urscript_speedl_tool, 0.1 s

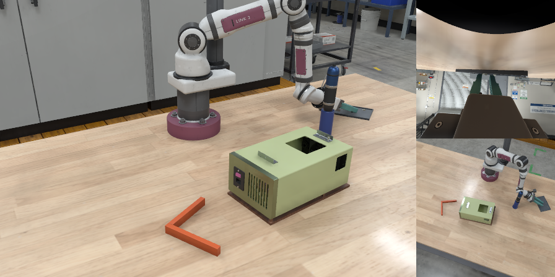R 491 562 1383, 79 41 45, -49 -1 87, 17. Camera 583, 0 44 90, 100 0 0

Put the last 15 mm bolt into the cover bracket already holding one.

speedl(in_tool([0.014, 0.002, 0.003, 0.00, 0.00, 0.00]), a=5)
rq_move(200)
